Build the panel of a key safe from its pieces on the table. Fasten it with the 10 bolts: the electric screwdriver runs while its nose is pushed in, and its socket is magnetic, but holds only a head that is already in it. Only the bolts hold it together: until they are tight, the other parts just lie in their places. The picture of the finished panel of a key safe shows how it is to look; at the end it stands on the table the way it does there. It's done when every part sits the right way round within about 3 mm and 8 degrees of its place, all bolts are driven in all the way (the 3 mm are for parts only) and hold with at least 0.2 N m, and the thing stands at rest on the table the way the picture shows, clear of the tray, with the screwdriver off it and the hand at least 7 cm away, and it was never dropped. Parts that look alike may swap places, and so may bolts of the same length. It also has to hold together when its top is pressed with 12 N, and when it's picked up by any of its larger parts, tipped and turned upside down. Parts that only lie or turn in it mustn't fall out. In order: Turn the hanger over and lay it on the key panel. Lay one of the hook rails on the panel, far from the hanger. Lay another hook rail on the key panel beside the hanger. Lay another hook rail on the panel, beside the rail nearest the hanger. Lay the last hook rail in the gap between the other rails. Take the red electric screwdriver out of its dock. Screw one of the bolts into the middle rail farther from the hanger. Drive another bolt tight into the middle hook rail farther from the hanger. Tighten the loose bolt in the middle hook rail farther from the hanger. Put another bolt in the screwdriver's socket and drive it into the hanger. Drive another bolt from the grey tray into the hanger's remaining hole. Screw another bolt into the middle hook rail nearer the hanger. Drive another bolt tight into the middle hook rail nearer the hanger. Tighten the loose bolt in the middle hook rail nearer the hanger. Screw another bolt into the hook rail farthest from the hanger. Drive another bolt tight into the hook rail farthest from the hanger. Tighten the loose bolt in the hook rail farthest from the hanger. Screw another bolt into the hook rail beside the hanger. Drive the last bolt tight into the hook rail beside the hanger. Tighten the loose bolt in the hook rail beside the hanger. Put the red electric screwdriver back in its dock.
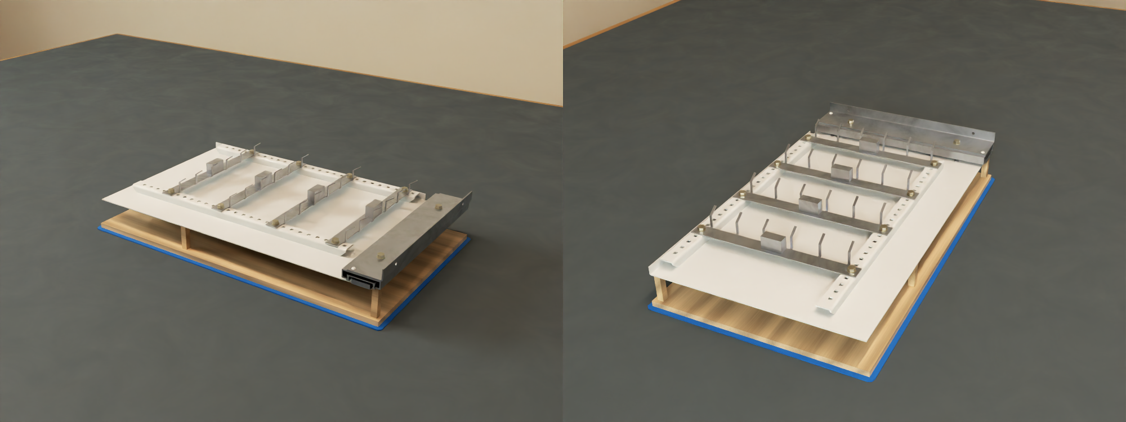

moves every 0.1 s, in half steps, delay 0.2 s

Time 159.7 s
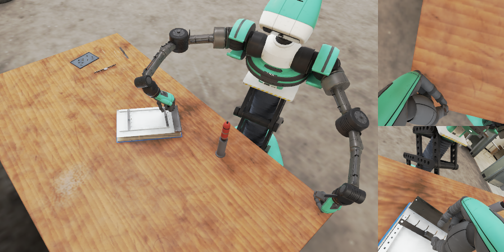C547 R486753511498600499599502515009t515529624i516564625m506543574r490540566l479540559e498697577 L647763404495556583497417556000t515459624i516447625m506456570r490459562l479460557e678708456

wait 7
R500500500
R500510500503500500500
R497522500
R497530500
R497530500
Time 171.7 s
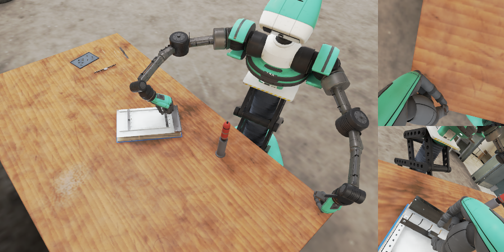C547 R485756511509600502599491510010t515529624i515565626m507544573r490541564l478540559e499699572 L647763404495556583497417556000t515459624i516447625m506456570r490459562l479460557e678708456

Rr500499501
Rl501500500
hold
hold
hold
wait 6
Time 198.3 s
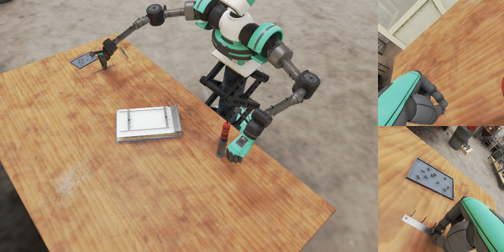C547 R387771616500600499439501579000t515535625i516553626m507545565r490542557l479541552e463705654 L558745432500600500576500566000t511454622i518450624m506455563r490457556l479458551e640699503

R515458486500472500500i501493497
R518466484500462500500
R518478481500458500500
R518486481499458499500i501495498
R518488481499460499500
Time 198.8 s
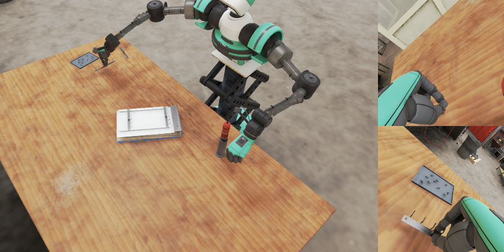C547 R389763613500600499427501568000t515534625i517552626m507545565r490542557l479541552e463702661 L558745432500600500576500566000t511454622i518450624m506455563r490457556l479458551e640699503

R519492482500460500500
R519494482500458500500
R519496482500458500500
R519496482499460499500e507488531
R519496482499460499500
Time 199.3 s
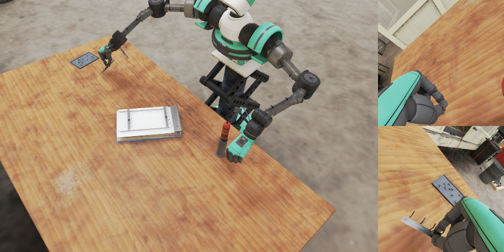C547 R393761609501600500409501541000t515533625i517551625m507545565r490542557l479541552e465700670 L558745432500600500576500566000t511454622i518450624m506455563r490457556l479458551e640699503

R519496482500458500500
R519494482500458500500i500496498
R519494482500458500500
R519492482499460499500
R520494481499460499500
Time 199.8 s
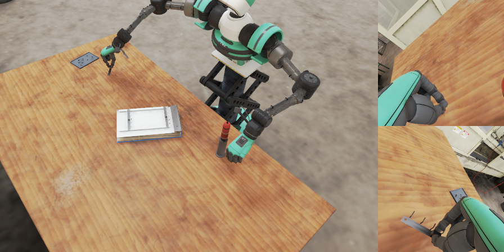C547 R399760604501600500400501502000t515533625i517551625m507545565r490542557l479541552e466699677 L558745432500600500576500566000t511454622i518450624m506455563r490457556l479458551e640700503

R519494482499460501500
R519494482499458501500
R518494484500458500500
R518494481499458499500
R516496482499460499500
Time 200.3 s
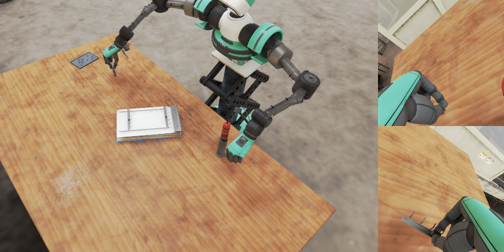C547 R403759599501600500406501467000t515533625i517551625m507545565r490542557l479541552e468698682 L558745432500600500576500566000t511454622i518450624m506455563r490457556l479458551e640700503

R516494482499460499500
R518494481500458500500
R518494481500458500500e500494500
R519496482500458500500
R519494482500460500500
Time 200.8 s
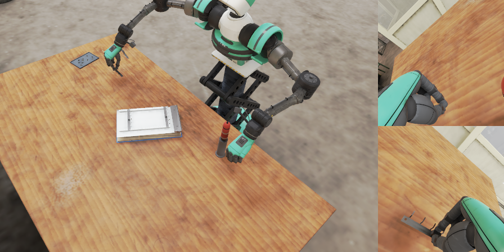C547 R408757594502600501424502435000t515533625i517551625m507545565r490542557l479541552e469698683 L558745432500600500576500566000t511454622i518450624m506455563r490457556l479458551e640700503

R520496481500460500500
R520494481499458499500
R519494482499458499500
R519494482500458500500
R518494481500458500500
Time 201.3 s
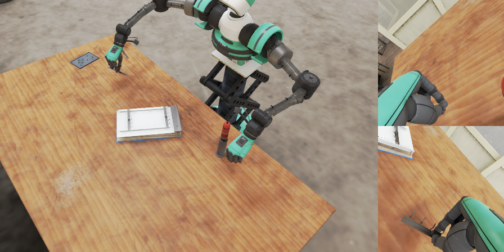C547 R413756590501600501452502412000t515533625i517551625m507545565r490542557l479541552e468698682 L558745432500600500576500566000t511454622i518450624m506455563r490457556l479458551e640700503

R519494482500458500500
R519494482500460500500
R518494484500460500500
R519494482500458500500e491500470
R519496482500458500500
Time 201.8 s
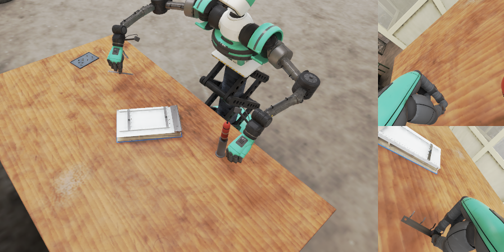C547 R418755585501600502486502401000t515533625i517551625m507545565r490542557l479541552e467699677 L558745432500600500576500566000t511454622i518450624m506455563r490457556l479458551e640700503

R519494482500458500500
R519496482499460499500
R518494481499460499500
R518496481500458500500
R519496482500458500500
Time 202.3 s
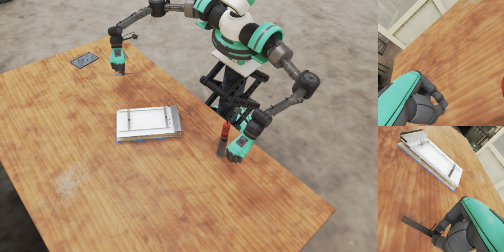C547 R422754581500600501522501403000t515533625i517551625m507545565r490542557l479541552e464701669 L558745432500600500576500566000t511454622i518450624m506455563r490457556l479458551e640699503

R519494482500460500500t501510497
R519494482500460500500
R519494482501458499500
R518494481501458499500e496492446
R519494479501460501500
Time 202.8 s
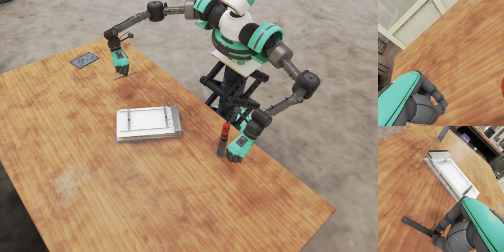C547 R426753577500600501552501415000t515533625i517551625m507545565r490542557l479541552e463702658 L558745432500600500576500566000t511454622i518451624m506455563r490457556l479458551e640699503

R518494481501460501500
R518492481500458500500
R519494482500458500500 Li503519489
R520496481500460500500 Lt509485492i502511493
R519496479500460500500 Li502511493
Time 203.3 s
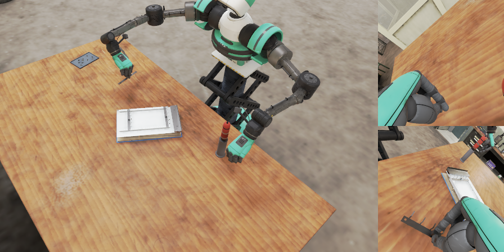C547 R431752571499600501582501442000t515533625i517551625m507545565r490542557l479541552e463701644 L558745432500600500575500566000t509448620i519460620m506455563r490457556l479458551e640700503

R518496481500460500500
R515496484501468501500
R512496489501478501500
R506498495500488500500
hold
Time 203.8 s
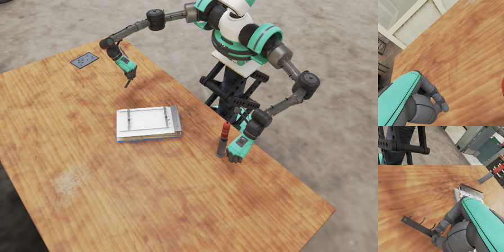C547 R436751566499600500596501472000t515533625i517551625m507545565r490542557l479541552e465700630 L558745432500600500576500566000t509447619i519461620m506455563r490457556l479458551e640700503

hold
hold
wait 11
B500500501
B501502509
B503505525
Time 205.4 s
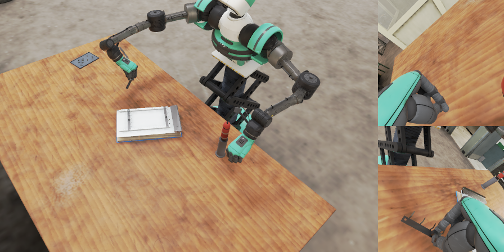C547 R436751566499600500597501478000t515533625i517551625m507545565r490542557l479541552e466700628 L558745432500600500576500566000t509447619i519461620m506455563r490457556l479458551e640700503

B505508543
B507511557
R503498497 B508513566
R503498500501500501500 B508514570
R501498501 B508513568
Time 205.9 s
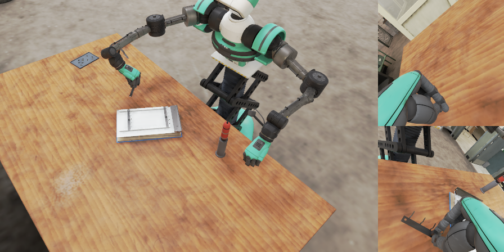C547 R442751551499600500599501486000t515533625i517551625m507545565r490542557l479541552e467700612 L574745428500600500570500572000t509447619i519461620m506455563r490457556l479458551e653700506

B507512559
B506509546
B503505529
hold
hold
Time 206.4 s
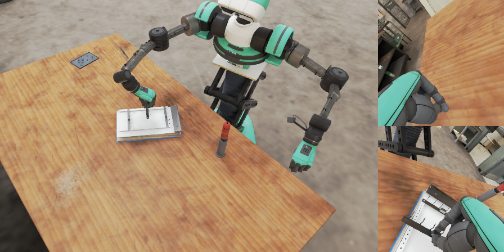C547 R465750512498600501600502509000t515533625i517551625m507545565r490542557l479541552e473700580 L622745423499600500551500586000t509447619i519461620m506455563r490457556l479458551e678700517

hold
hold
hold
hold
hold
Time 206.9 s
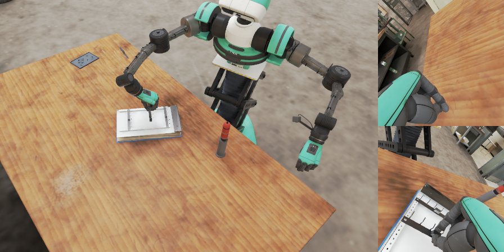C547 R467751509498600500599502512000t515533625i517551625m507545565r490542557l479541552e474700577 L626745424500600500549500587000t509447619i519461620m506455563r490457556l479458551e680700518

hold
hold
hold
hold
hold
hold
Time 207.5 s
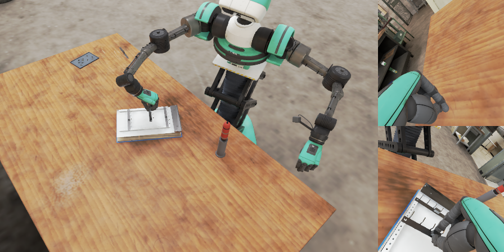C547 R467751509498600500599502511000t515533624i517551625m507545565r490542557l479541552e474700578 L626745423500600500549500587000t509447619i519461620m506455563r490457556l479458551e680700518

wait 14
R504506502
R510514502
R517526501501502499500
R521532499
R520534498
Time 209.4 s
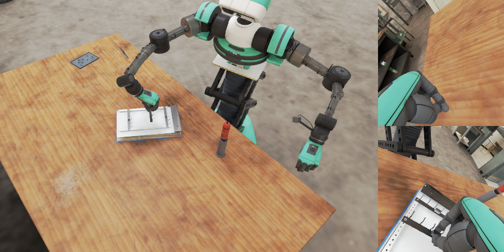C547 R468752509498600501599502511000t515534624i517551626m507545565r490542557l479541552e474701578 L626745423500600500549500587000t509447619i519461620m506455563r490457556l479458551e680700518

R511530500500502500500
R506522500
R501516501
R500506500
hold
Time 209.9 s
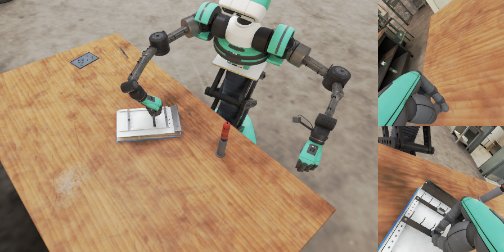C547 R471760509499600502600501510000t515534624i517552626m507545565r490542557l479541552e474705579 L626745423500600500549500587000t509447619i519461620m506455563r490457556l479458551e680700518

hold
hold
hold
Ri501496498
hold
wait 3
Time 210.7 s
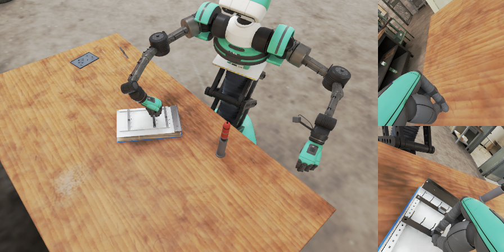C547 R471761509499600501600501510000t515534624i517552626m507545565r490542557l479541552e474705579 L626745423500600500549500587000t509447619i519461620m506455563r490457556l479458551e680700518

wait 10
R500500500
R499502499500498500500
R500506497
R500506497
R499504499
hold
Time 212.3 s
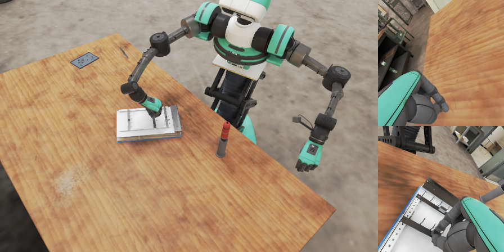C547 R471761508499600501599501511000t515534624i517552626m507545565r490542557l479541552e475705578 L626745423500600500549500587000t509447619i519461620m506455563r490457556l479458551e680700518

hold
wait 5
Rt501508498i500497499
Rt500503500i500499500
Rt500499500i500501500
Rt500499500i500502501
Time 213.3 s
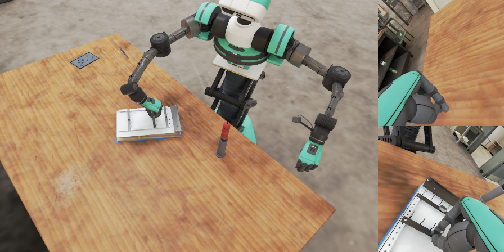C547 R471762508499600501599501511000t515534624i517552626m507545565r490542557l479541552e475705577 L626745424500600500549500587000t509447619i519461620m506455563r490457556l479458551e680700518

Rt500498499
Rt500498499i499504501 Lt507489495i501507496
R501500501t500495500i499509501m500500502r500499502l500500501
Rt500492500i498514500m500499505r500499505l500499504 Lt507489495
Rt500495501i499512500m500499507r500498506l500499505
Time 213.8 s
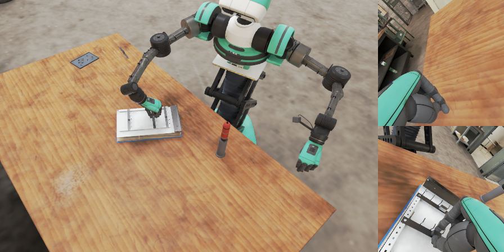C547 R471762508499600501599501511002t515531624i517552626m507545565r490542557l479541552e475705578 L626745423500600500549500587000t511444618i520464618m506455563r490457556l479458551e680700518

Rt500499500r500499506l500499505
Rt500503500i500503499m500499503r500499504l500499504
Rt500504500m500500502r500500503
R500498500m500500502
R500496500
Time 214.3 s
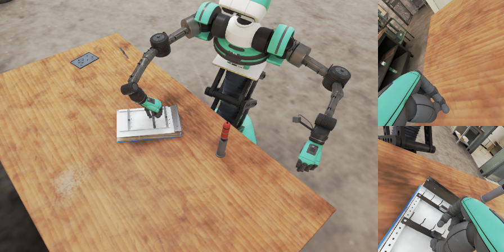C547 R471762508499600501599501511012t515526624i516565626m507543572r490540564l479540558e475705578 L626745423500600500549500587000t510444618i520463618m506455563r490457556l479458551e680700518

R501490499
R501478499
R499468499
R499460499
R500462500
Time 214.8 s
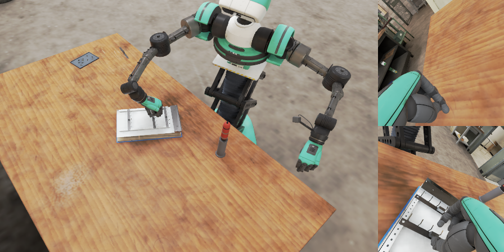C547 R471759508499600501599501511010t515529625i516565626m507543574r490540566l479539559e475705578 L626745423500600500549500587000t510444618i520463618m506455563r490457556l479458551e680700518

R501474501
hold
hold
hold
hold
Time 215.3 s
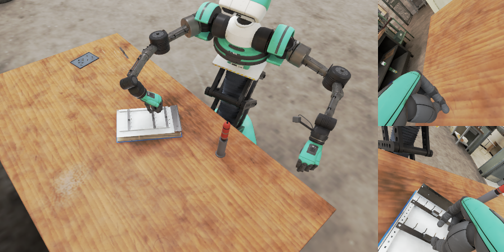C547 R471753508499600501599501511010t515529625i516565626m507543574r490540566l479539559e474702578 L626745423500600500549500587000t510444618i520463618m506455563r490457556l479458551e680700518

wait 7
R500500500
R496510501500498500500
R491522503499494501500
R491532503
R496532501499496499500
R499526501
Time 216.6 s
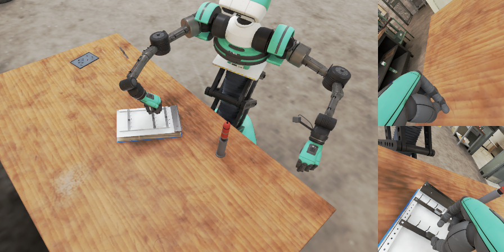C547 R470755508499600501599501512010t515529625i516565626m507543574r490540566l479539559e474703577 L626745424500600500549500587000t510444618i520463618m506455563r490457556l479458551e680700518

R499516501
R499508501
R500506503
hold
hold
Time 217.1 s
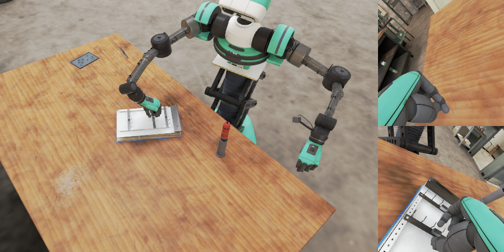C547 R469761508499600500599500514010t515529625i516565626m507543574r490540566l479539559e476705576 L626745423500600500549500587000t510444618i520463618m506455563r490457556l479458551e680700518

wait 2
R500500500
Rt500506500i500495500
hold
Ri500495500
Rt500505500i501494500
Rt500505500i501495500
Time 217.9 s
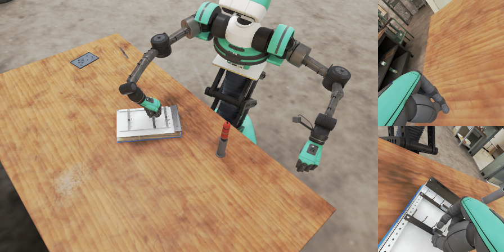C547 R469761509499600500599501514003t515534625i516561626m507543574r490540566l479539559e476705576 L626745423500600500549500587000t510444618i520463618m506455563r490457556l479458551e680700518

Rt500505500i501494500
Rt500502499i500498499
Rt501506498i501493498m500500499r500500499l500500499
Rt501508497i501492497m500500497r500500497l500500497
Ri501491497l501500497
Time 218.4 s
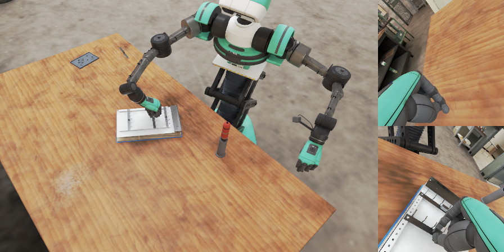C547 R470761509499600500599501514000t515537625i516557626m507543574r490540566l479539559e476705576 L626745424500600500549500587000t510444618i520463618m506455563r490457556l479458551e680700518

Rt500508497m500500497r500500497
Rm500500497r500500497l501501498
Rm500500497l500500498
Rt501508498m500500497r500500497l500500498
Rm500500497r500500497l500500498
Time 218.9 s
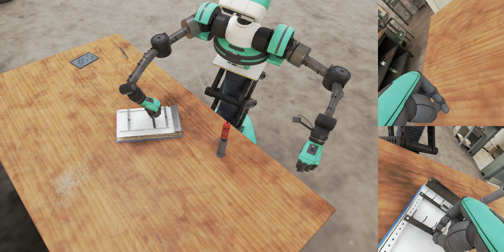C547 R469761509499600500599501514000t515537624i516556626m507544569r490541562l480540556e476705576 L626745423500600500549500587000t510444618i520463618m506455563r490457556l479458551e680700518

Rm500500497
Rr500501498l500501499
Rm500501498l500501499
hold
Rr500501499l500501499
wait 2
R500498500
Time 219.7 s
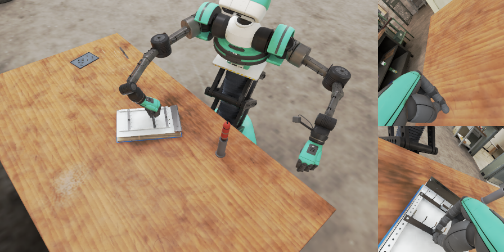C547 R469761509499600500599501514000t515537625i516556626m507545564r490542557l479541552e476705576 L626745423500600500549500587000t510444618i520463618m506455563r490457556l479458551e680700518

R500496500
R501494499
R503494500
R501494501
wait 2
R500500500
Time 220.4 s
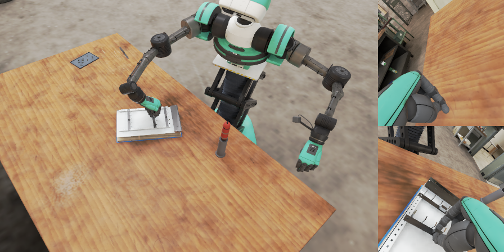C547 R470760508499600500599501514000t515537625i516556626m507545564r490542557l479541552e476705577 L626745423500600500549500587000t510444618i520463618m506455563r490457556l479458551e680700518

hold
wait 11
Ri501493498
hold
hold
hold
